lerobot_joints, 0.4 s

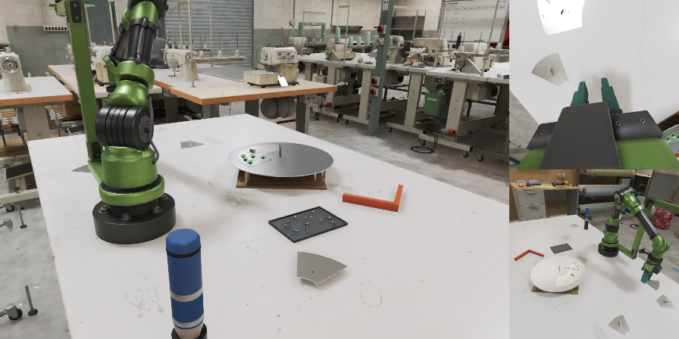R joints -47 33 41 101 -44 66 -14, 90 414 89, 0 -2 -100, 100 7 0, 28. Camera -172 -743 401, 51 79 -35, 84 -54 1
{"j1.pos": -46.9, "j2.pos": 33.5, "j3.pos": 41.2, "j4.pos": 101.2, "j5.pos": -44.4, "j6.pos": 66.1, "j7.pos": -13.6, "grip.pos": 30}

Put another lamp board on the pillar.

{"j1.pos": -55.9, "j2.pos": 35.0, "j3.pos": 46.3, "j4.pos": 102.0, "j5.pos": -47.8, "j6.pos": 66.1, "j7.pos": 4.0, "grip.pos": 30}
